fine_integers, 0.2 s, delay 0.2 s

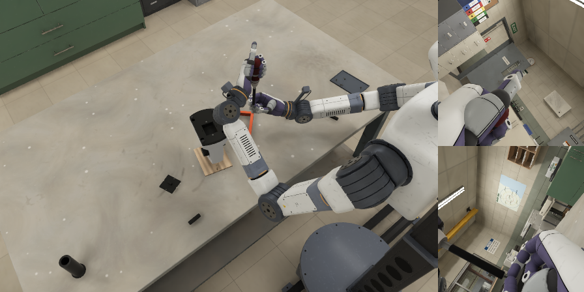R 561 143 229, -11 94 34, 99 9 8, 0, tips 18 40 106, 19 53 107, 7 44 67, -10 41 60, -21 40 55. L 533 84 423, -35 -92 18, -93 32 -16, 0, tips 68 -94 79, 22 -39 77, 5 -36 73, -11 -32 68, -29 -43 73. Base. Camera -72 686 1165, 49 -30 -81, -59 -80 -6
56060,14309,22902,-8481,-10402,-13281,0,1836,4029,10590,1894,5333,10749,665,4368,6750,-969,4118,6007,-2149,4047,5465,53342,8364,42307,7474,-12879,11301,0,6769,-9415,7882,2158,-3894,7678,502,-3621,7291,-1123,-3243,6767,-2865,-4338,7330,0,0,0

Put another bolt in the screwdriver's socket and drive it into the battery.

56062,14409,19475,-8480,-10401,-13279,0,1740,4202,10558,1902,5229,10709,662,4375,6770,-975,4115,6003,-2125,4049,5479,53306,8334,42384,7481,-12890,11299,0,6358,-9592,7960,2159,-3860,7248,509,-3798,6697,-1187,-3396,6351,-2874,-4377,7210,0,-4,0
